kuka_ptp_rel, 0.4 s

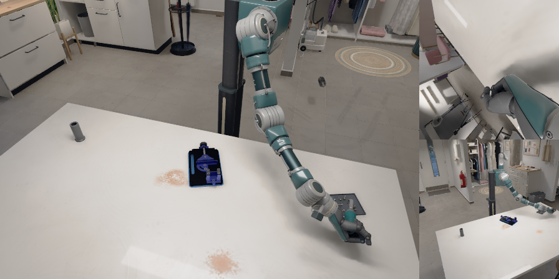R joints 28 20 34 45 65 -38 78, 683 -494 107, 96 22 19, 25 -33 -91, 0, tips 36 65 102, 20 39 67, 5 36 70, -9 30 67, -22 31 68. Torso joints 776. Base. Camera 486 -1130 886, -40 63 -66, 84 54 0

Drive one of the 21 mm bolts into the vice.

PTP_REL {A1 -0.80, A2 0.29, A3 0.49, A4 0.47, A5 0.63, A6 -0.56, A7 -0.41}
SET_thumb({thumb_x 0.1, thumb_y -0.3, thumb_z -1.0})
